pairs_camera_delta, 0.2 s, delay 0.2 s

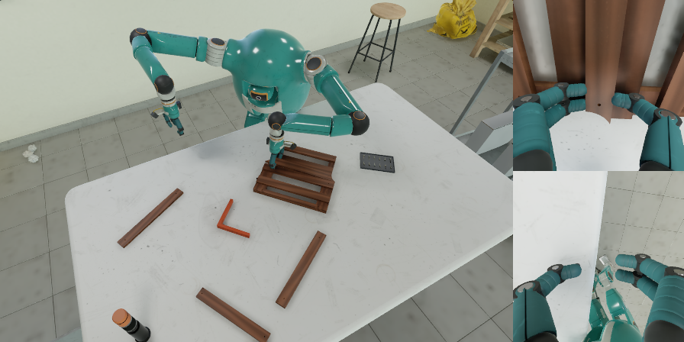R -355 -184 1387, 1 64 77, -60 -61 51, 44, tips 0 -31 130, 12 30 131, -12 30 131. L 85 -40 1379, 2 65 76, -35 72 -60, 30, tips 0 25 129, 12 -22 130, -12 -22 130. Base. Camera 1065, -1 -64 -77

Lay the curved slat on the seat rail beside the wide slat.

R: grip=+1 thumb thumb_x=+0 thumb_y=+0 thumb_z=+0 index index_x=+0 index_y=-1 index_z=+0 middle middle_x=+0 middle_y=+0 middle_z=+0 | L: position x=+0 y=+0 z=+0 grip=+2 thumb thumb_x=+0 thumb_y=+2 thumb_z=+0 index index_x=+0 index_y=-2 index_z=+0 middle middle_x=+0 middle_y=-2 middle_z=+0 | base forward=+0 left=+0 turn_left=+0.0
